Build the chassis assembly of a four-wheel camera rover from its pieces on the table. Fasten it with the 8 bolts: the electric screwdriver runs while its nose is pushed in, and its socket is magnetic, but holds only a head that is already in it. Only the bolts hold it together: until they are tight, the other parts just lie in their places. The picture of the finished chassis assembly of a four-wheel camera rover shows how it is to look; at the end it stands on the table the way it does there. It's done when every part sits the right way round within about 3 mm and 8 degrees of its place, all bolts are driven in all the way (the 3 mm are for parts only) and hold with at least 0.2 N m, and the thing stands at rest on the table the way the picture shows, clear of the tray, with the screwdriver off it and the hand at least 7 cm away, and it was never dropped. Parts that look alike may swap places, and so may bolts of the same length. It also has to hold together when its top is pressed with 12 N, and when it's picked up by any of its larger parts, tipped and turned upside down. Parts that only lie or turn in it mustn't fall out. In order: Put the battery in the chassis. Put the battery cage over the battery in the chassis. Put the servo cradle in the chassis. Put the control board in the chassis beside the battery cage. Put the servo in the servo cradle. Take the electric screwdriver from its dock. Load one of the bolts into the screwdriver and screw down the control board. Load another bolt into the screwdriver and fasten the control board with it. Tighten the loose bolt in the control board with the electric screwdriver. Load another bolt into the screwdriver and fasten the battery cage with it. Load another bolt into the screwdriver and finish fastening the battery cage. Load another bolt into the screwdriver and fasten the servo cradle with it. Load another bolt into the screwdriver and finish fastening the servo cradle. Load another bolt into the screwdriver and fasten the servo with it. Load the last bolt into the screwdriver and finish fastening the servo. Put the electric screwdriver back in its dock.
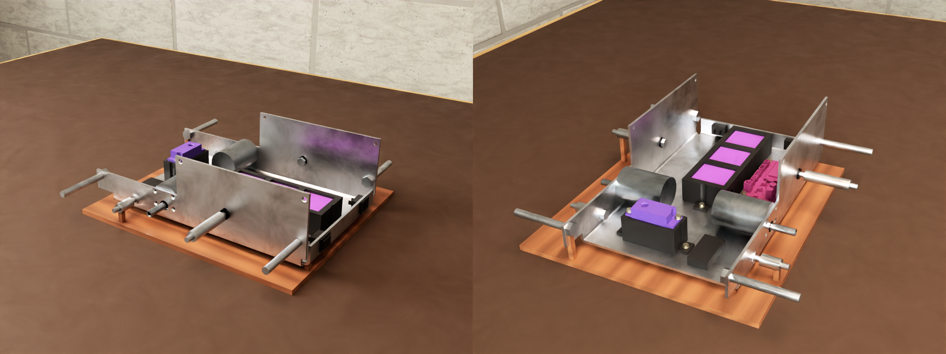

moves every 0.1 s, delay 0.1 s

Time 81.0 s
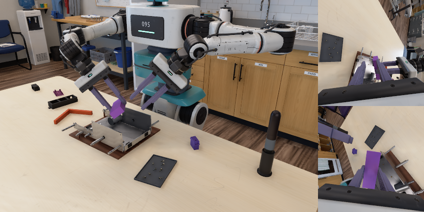C525 R463606473550586495416548476046e405550548 L482590451430571508430429508041e601542467

R499506510492481517500
R499507510494480517500
R498507510495480517500
R499507510496479516500
R499506509497479516500e510485491
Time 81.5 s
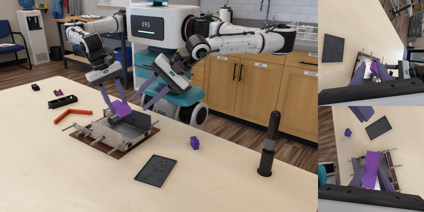C525 R462610479522598500422517439046e408544544 L482590450430571508429430508041e601542467

R499507509498480515500
R498509508499482514500
R499513506500486510500
R500516504500491507500
R500523502500495504500
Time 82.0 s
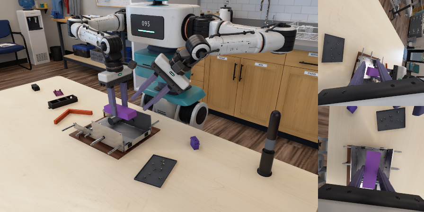C525 R462618482501600502439502421046e414541540 L482590450430571508429430508041e601541467

R501528501500497502500
R501532500
R500533500e504515499
R500529500 Le500501500
R500523500
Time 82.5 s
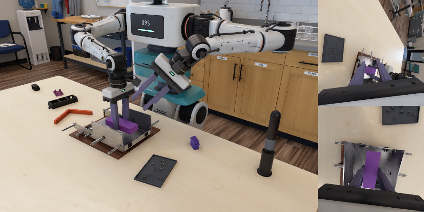C525 R462635482500600502441502420046e416549539 L482590451430571508429430508041e601541467

R500515501e502506499
R500506500
hold
hold
hold
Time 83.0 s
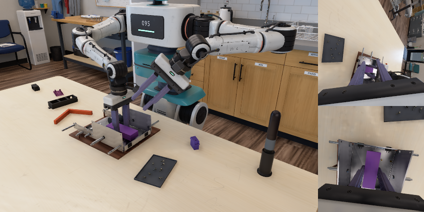C525 R462638482500600502441502420046e417551539 L482590450430571508429430508041e601541467

hold
hold
hold
hold
hold
R500500500
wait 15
R500500500
R500502499
R500504499500501500500
R500504500
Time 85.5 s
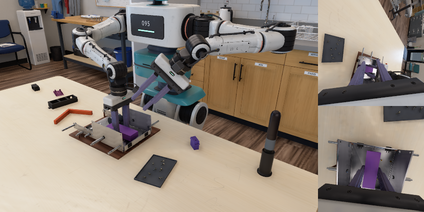C525 R462639482500600502440502420046e417552539 L482590450430571508429430508041e601541467

R500504500
R500503500
hold
R500500500
hold
hold
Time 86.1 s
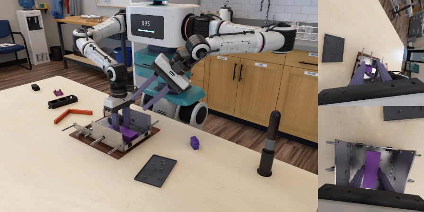C525 R462640482500600502440501420046e417553539 L482590451430571508429430508041e601541467

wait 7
R500500500500500500514
R500500500500500500510
hold
hold
hold
hold
hold
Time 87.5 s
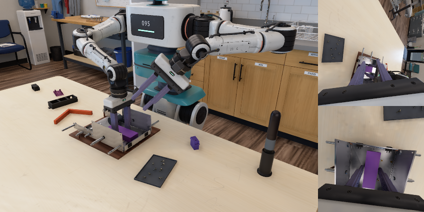C525 R462640482500600502440501420056e417553539 L482590451430571508429430508041e601541467

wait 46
R500499500
R500495500
R500487500
R500478500
R500470501
R500463502500501500500
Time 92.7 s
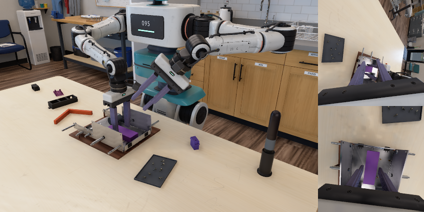C525 R462629483500600501440501420056e416548539 L482590450430571508429430508041e601541467

R495462506500503500514
R488466512500507500500e484478511
R480475519499511501500 Le500502500
R471487528498515502500e470486526
R465496534498518502500
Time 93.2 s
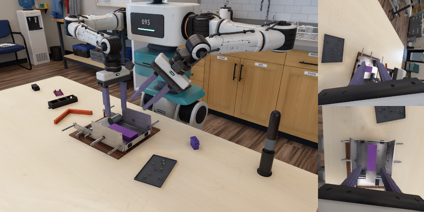C525 R452615492498600498425497434070e405539547 L482590450430571508429430508041e601541467

R463497536497520502500
R462502538497520502500
R461503537497520501500e472496543
R461505536498520501500 Le500503500
R461506535497520501500
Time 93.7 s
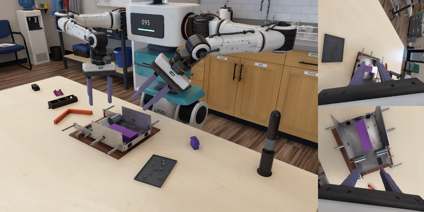C525 R431617512494600493406492467070e388536571 L482590451430571508429430508041e601541467

R459507532497520501500e482502548
R456506528497520501500
R455507524496520501500
R453507522496520501500
R453506522496519501500
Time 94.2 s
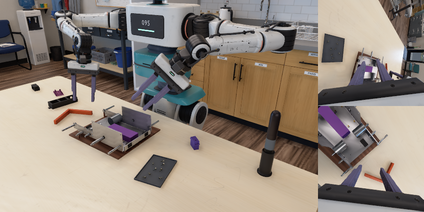C525 R406620526489599488401490505070e381539598 L482590451430571508429430508041e601541467

R453505524496518501500
R455506527496517500500
R458506529495517500500
R460506533495517500500
R462506537495517500500
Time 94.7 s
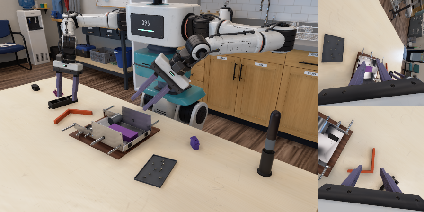C525 R384623540485598484407492535070e383542624 L482590451430571508429430508041e601541467

R466507540495517500500
R470506543495517500500
R477507545495517500500
R484507544494517500500
R491509538495515499500e525502535
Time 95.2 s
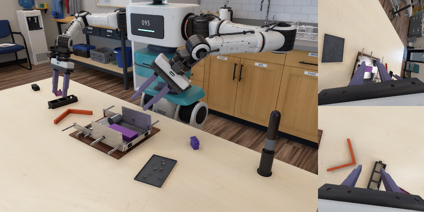C525 R369627566480596478425499566070e395542649 L482590451430571508429430508041e601541467

R495511528497511499500
R498512518498507500500
R499510508499503500500
R500507502
hold
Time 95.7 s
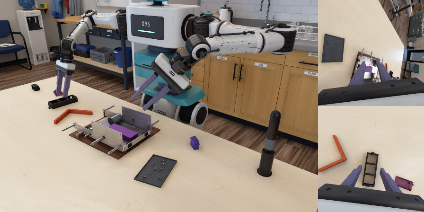C525 R368632572478595478431501572070e401543656 L482589451430571508429430508041e601542467

hold
hold
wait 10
R500503500
R500508500
R499514500
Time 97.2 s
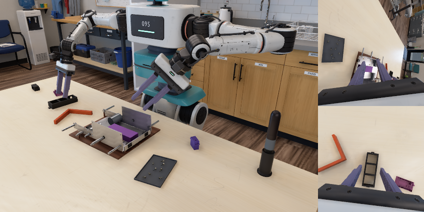C525 R368634572479595478430501572070e400543655 L482590451430571508429430508041e601542467

R499519500
R500519499
R500516499
R500511499
R500506500
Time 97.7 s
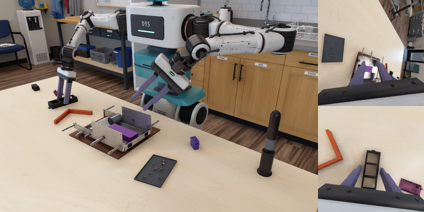C525 R368642572478595478431501572070e397544652 L482590451430571508429430508041e601542467

R500503500
hold
hold
R500500500500500500471
hold
hold
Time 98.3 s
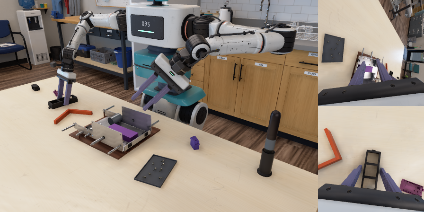C525 R368643572478595478431501572060e397544652 L482590451430571508429430508041e601542467

hold
hold
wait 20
R500497500
R500492500
R501486499
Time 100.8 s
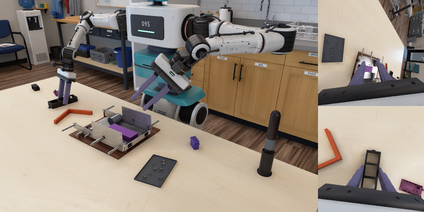C525 R368642572478595478431501572051e398544652 L482590451430571508429430508041e601542467

R502482495500498500500
R503480486501494500500
R505479476502490500500
R509482466503486500500
R514485458503483501500
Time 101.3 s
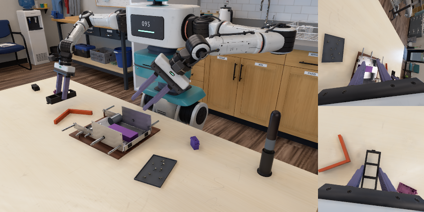C525 R371631562482596477421499561051e394544648 L482590451430571508429430508041e601542467

R518487455502482501500
R522487456501482500500e481499464
R526487457501483500500
R530488459501483501500
R534489462501483501500
